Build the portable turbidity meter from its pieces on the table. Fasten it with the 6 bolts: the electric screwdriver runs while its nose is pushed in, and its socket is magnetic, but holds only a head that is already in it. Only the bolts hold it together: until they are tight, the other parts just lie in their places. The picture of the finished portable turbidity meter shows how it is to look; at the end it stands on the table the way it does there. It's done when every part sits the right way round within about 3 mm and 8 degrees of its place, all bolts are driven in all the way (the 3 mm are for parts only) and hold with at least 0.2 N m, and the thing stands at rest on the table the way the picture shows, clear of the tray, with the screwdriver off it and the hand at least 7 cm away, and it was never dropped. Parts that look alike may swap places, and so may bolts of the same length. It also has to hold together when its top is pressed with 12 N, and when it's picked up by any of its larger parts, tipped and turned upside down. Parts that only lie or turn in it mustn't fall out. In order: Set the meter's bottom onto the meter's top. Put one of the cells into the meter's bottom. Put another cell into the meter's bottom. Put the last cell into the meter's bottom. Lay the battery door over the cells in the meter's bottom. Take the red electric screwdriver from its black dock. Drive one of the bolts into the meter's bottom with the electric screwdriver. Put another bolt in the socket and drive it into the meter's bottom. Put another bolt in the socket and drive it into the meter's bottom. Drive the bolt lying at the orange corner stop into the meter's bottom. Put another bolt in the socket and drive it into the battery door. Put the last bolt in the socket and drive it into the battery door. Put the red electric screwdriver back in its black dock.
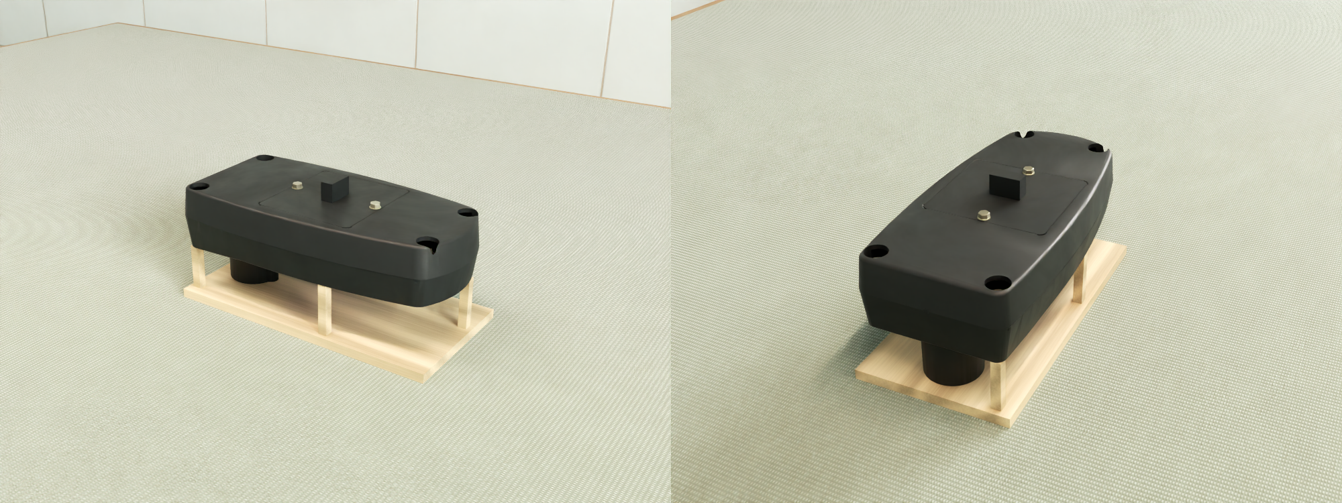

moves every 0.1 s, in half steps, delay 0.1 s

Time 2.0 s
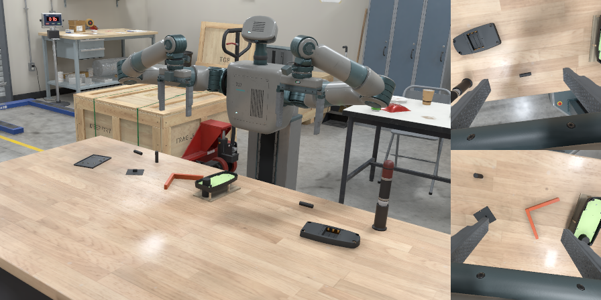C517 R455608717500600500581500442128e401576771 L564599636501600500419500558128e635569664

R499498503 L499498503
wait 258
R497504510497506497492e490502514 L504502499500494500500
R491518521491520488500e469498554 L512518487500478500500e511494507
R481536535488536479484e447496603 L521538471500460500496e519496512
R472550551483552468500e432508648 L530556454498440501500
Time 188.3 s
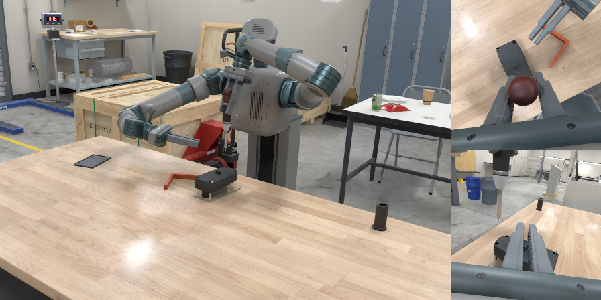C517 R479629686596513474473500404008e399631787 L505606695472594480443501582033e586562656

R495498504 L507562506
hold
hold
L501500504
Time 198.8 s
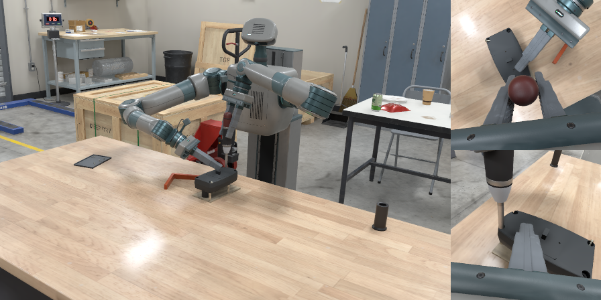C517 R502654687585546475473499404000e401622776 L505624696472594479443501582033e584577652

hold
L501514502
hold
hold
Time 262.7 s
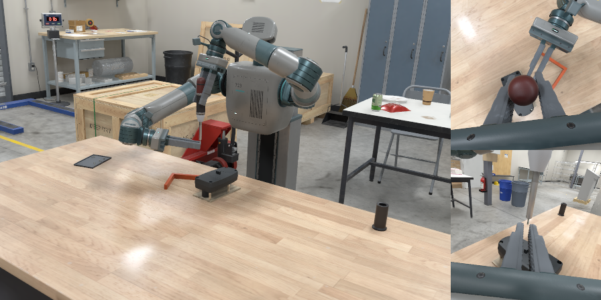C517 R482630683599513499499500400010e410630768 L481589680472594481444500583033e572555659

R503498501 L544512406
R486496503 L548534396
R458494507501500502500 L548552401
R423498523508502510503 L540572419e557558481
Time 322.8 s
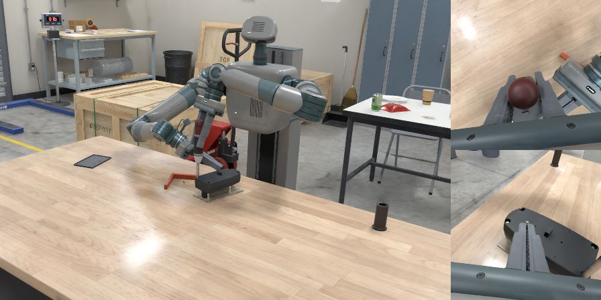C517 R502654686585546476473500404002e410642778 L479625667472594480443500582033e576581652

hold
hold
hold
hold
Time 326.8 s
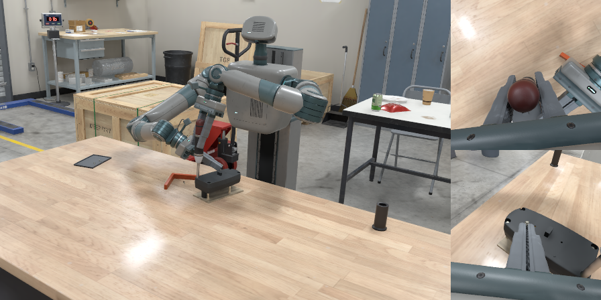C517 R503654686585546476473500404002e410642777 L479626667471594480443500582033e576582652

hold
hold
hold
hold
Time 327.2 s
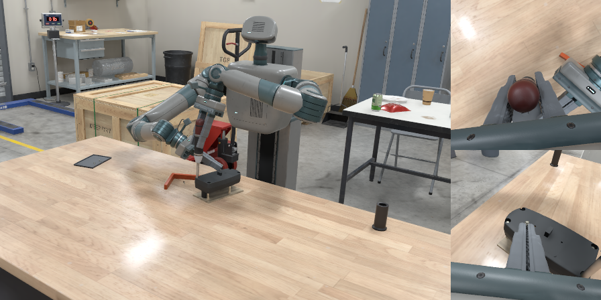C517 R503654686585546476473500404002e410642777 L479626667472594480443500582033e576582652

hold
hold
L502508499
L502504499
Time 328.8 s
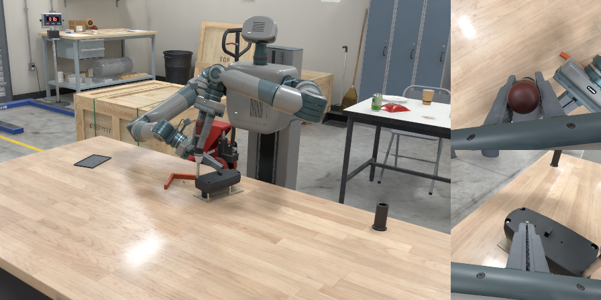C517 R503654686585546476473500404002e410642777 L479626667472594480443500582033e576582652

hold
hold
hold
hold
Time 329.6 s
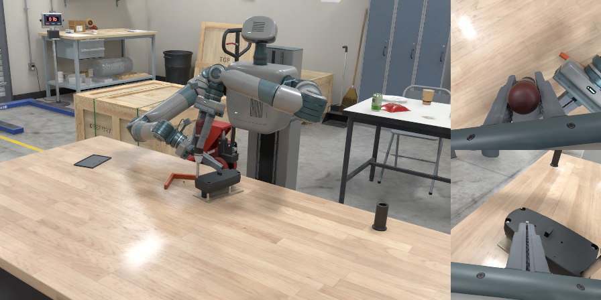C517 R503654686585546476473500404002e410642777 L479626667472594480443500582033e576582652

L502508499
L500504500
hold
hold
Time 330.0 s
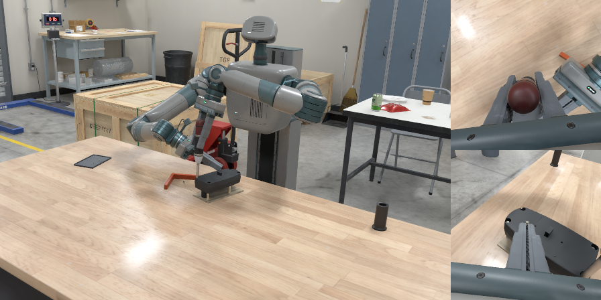C517 R503654686585546476473500404002e410642777 L479626667472594480443501582033e576582652

hold
hold
hold
hold
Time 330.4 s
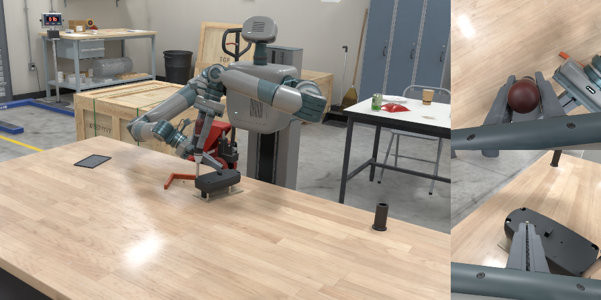C517 R503654686585546476473500404002e410642777 L479626667472594481443500582033e576582652

hold
hold
hold
hold
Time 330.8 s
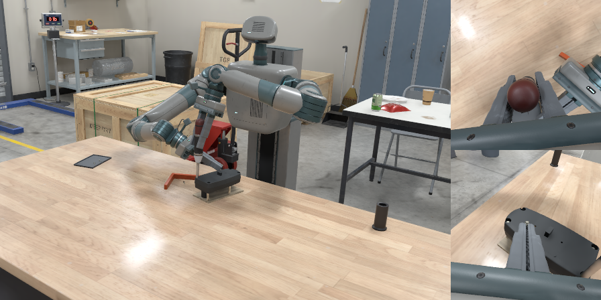C517 R503654686585546476473500404002e410642777 L479626667472594480443500582033e576582652

hold
hold
hold
hold
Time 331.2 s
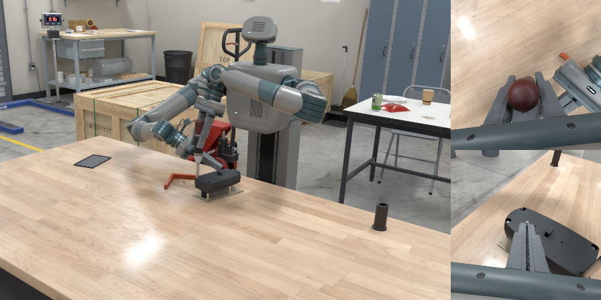C517 R503654686585546476473500404002e410642777 L479626667472594480443500582033e576582652

hold
hold
hold
hold
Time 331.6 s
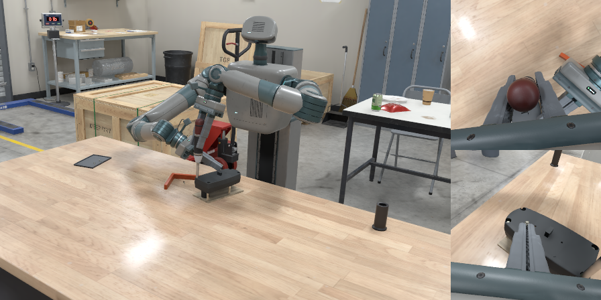C517 R503654686585546476473500404002e410642777 L479626667472594480443500582033e576582652

hold
hold
L504506499
L504504499
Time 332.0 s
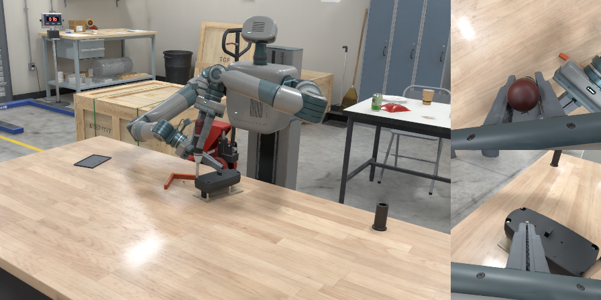C517 R503654686585546476473500404002e410642777 L479626667471594481444500583033e576582652

hold
hold
hold
hold
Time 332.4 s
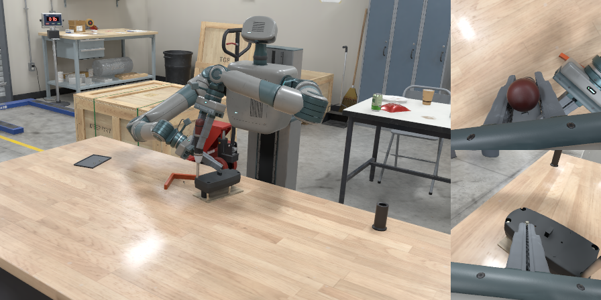C517 R503654686585546476473500404002e410642777 L479626667471594480443500582033e576582652

hold
hold
hold
hold
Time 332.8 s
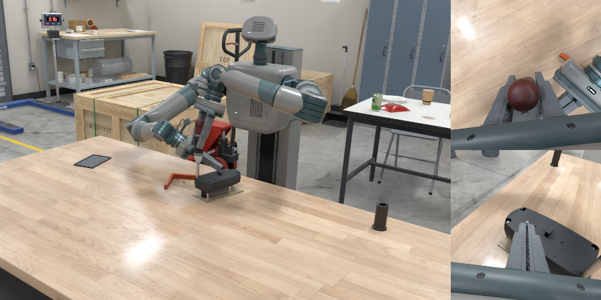C517 R503654686585546476473500404002e410642777 L479626667471594480443500582033e576582652

hold
hold
hold
hold
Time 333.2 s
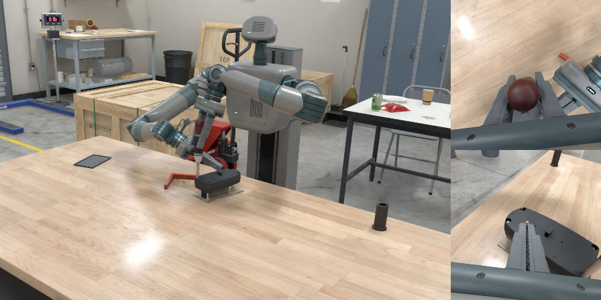C517 R503654686585546476473500404002e410642777 L479626667471594480443500582033e576582652

hold
hold
hold
hold
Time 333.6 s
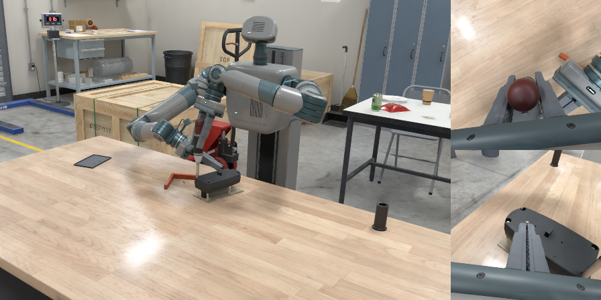C517 R503654686585546476473500404002e410642777 L479626667471594480443500582033e576582652

hold
hold
hold
hold
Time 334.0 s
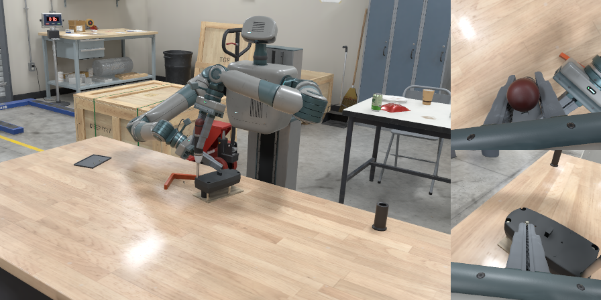C517 R503654686585546476473500404002e410642777 L479626667471594480443500582033e576582652

hold
hold
hold
hold
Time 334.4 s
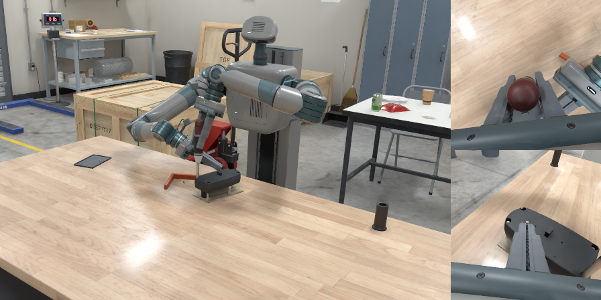C517 R503654686585546476473500404002e410642777 L479626667471594480443500582033e576582652

hold
hold
hold
hold
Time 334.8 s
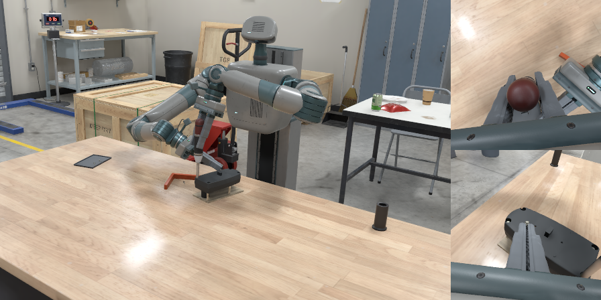C517 R503654686585546476473500404002e410642777 L479626667471594480443500582033e576582652

hold
hold
hold
hold
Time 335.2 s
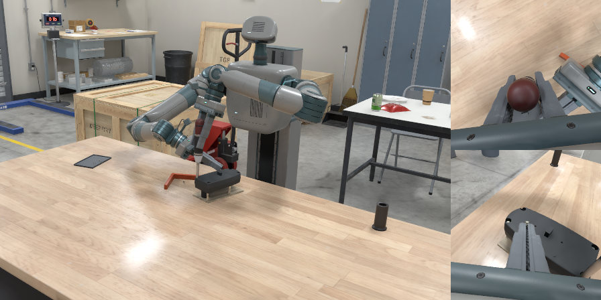C517 R503654686585546476473500404002e410642777 L479626667472594480443500582033e576582652

hold
hold
hold
hold
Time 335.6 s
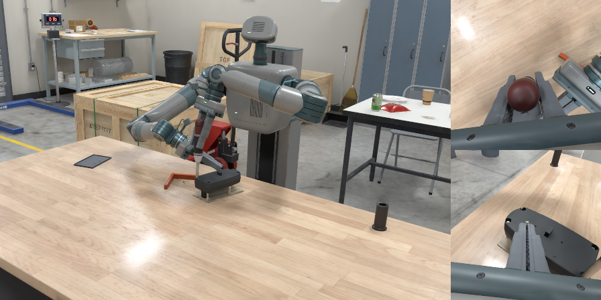C517 R503654686585546476473500404002e410642777 L479626667471594480443500582033e576582652

hold
hold
hold
hold
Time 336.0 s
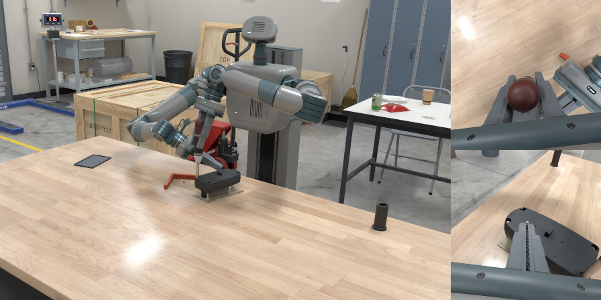C517 R503654686585546476473500404002e410642777 L479626667471594481443500582032e576582652

hold
hold
hold
hold
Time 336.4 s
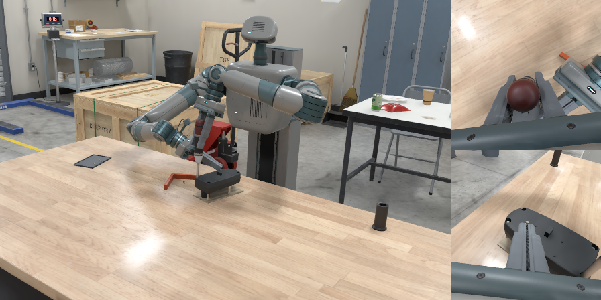C517 R503654686585546476473500404002e410642778 L479626667471594481443500582033e577582652

hold
hold
hold
hold
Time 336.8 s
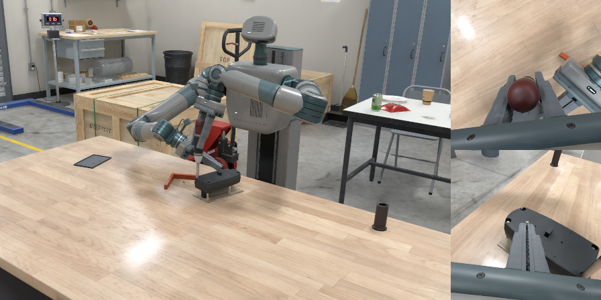C517 R503654686585546476473500404002e410642777 L479626667472594480443500582033e576582652

hold
hold
hold
hold
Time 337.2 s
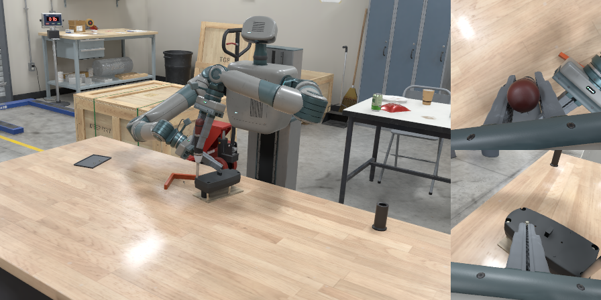C517 R503654686585546476473500404002e410642777 L479626667472594480443500582033e576582652

hold
hold
hold
hold
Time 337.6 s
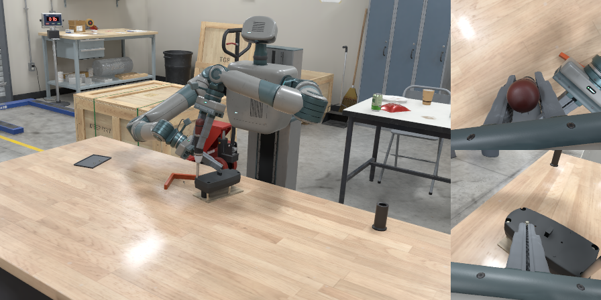C517 R503654686585546476473500404002e410642777 L479626667472594480443500582033e576582652

hold
hold
hold
hold
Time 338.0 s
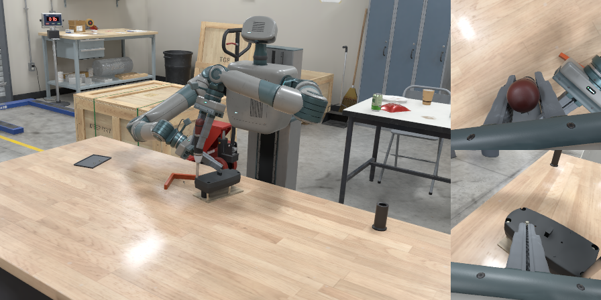C517 R503654686585546476473500404002e410642777 L479626667472594481443500582033e576582652

hold
hold
hold
hold
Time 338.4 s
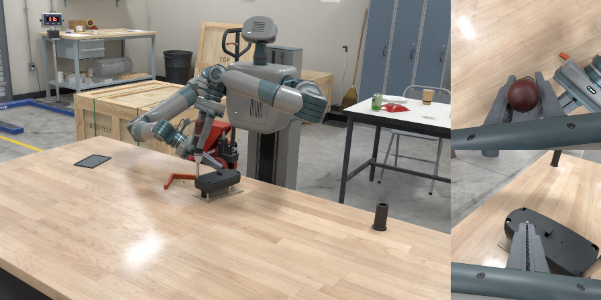C517 R503654686585546476473500404002e410642777 L479626667472594480443500582033e576582652

hold
hold
hold
hold
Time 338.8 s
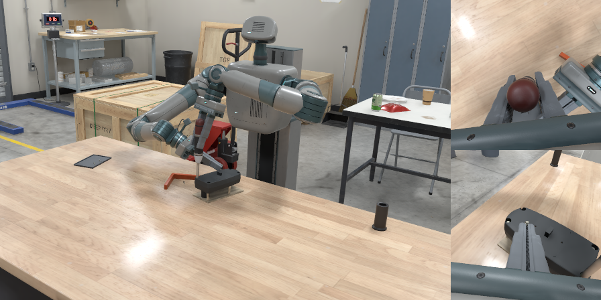C517 R503654686585546476473500404002e410642777 L479626667471594481443500582033e577582652

hold
hold
L503498501
L502490499
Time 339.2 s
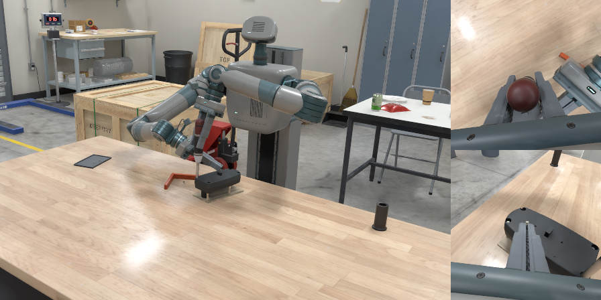C517 R503654686585546476473500404002e410642777 L479626667471594481443499582033e576582652

L503480501
L503474501
L503466501
L503464501
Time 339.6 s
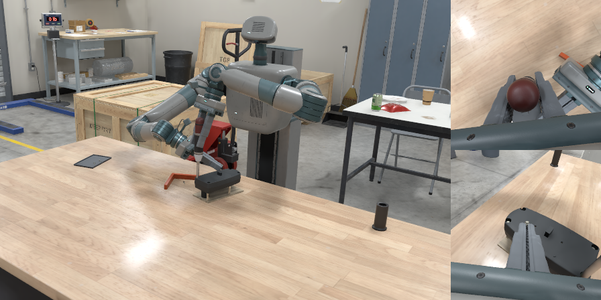C517 R503654686585546476473500404002e410642777 L480624667472594480443500582033e576580652

R501498504 L502452506
R500486504 L501432508
R494466502499498498500 L501406513
R485444499499494492500 L502382516
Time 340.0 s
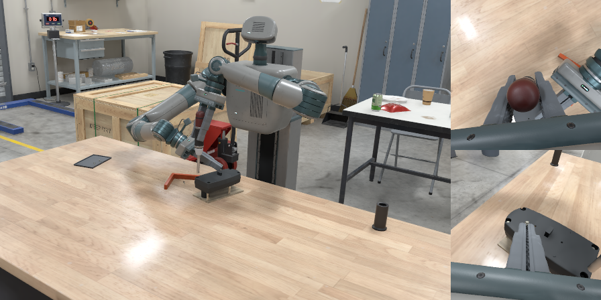C517 R502652686585547476473500404002e410640777 L480614667472594480443501582033e575575653

R467432491497486482500 L503368520
R449426483496478472500 L504364522e490414523
R432422479495472464500 L506366528e496398529
R425420477494470457500 L508368533
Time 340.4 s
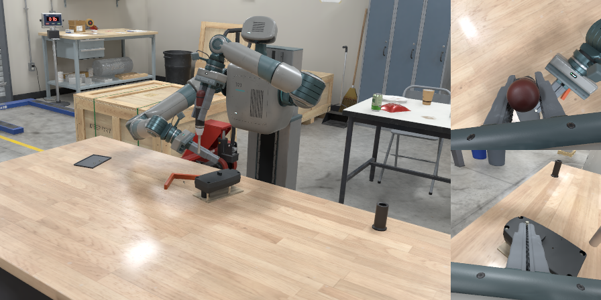C517 R497643685591538483481501402002e411639773 L480596670472594480443501582033e573561656

R429426482493472460500 L509410546501500502500e497428525
R439438487493476464500 L509470557
R459458492495484476500 L506518549
R477476496 L503536531
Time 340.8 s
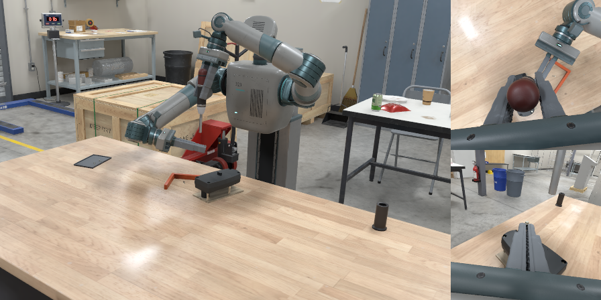C517 R485631681599516497496500400002e416638766 L481583677472594480443501582033e573552659

L501528515
L502516506
hold
hold
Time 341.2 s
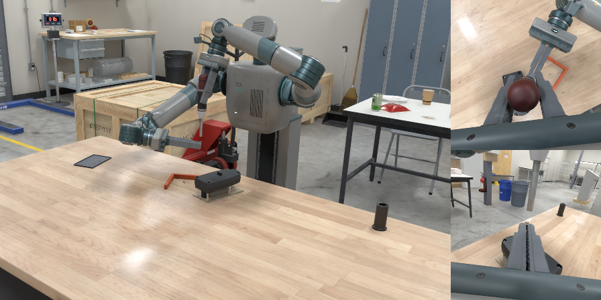C517 R483629681599513499499500400002e417638765 L481588679472594480443500582033e572554659

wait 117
L501496504
L501502504
L502508506
L501514504
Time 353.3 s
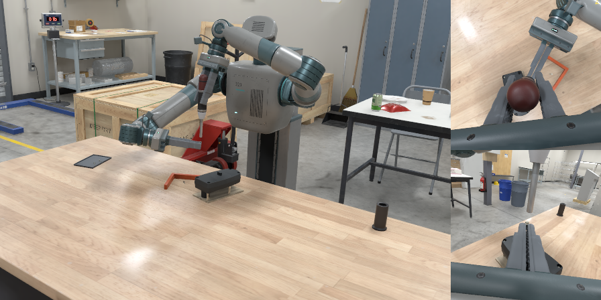C517 R483630681599513499499500400002e417638765 L481589680472594480443500582033e572554658

L501516504
L501514504
R501496502 L501510504
L501508504
